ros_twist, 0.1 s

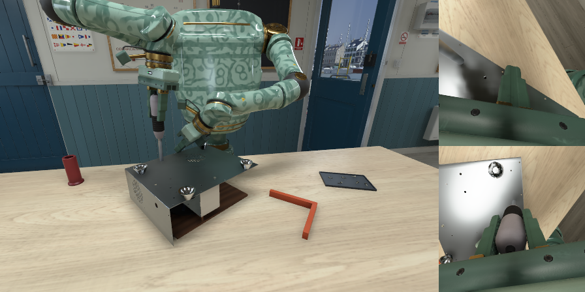R 411 -213 251, -1 -16 -99, -73 -67 12, 31. L 336 -167 121, -39 -61 -69, -84 55 -1, 0. Base. Camera 981 -120 364, -93 13 -35, 14 99 -1

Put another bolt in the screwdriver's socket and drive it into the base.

right_twist: {linear: {x: 0.000, y: 0.000, z: 0.000}, angular: {x: 0.00, y: 0.00, z: 0.00}}
right_gripper: {position: 0.023}
left_twist: {linear: {x: 0.000, y: 0.000, z: 0.000}, angular: {x: 0.00, y: 0.00, z: 0.00}}
left_gripper: {position: 0.000}
cmd_vel: {linear: {x: 0.000, y: 0.000}, angular: {z: 0.00}}
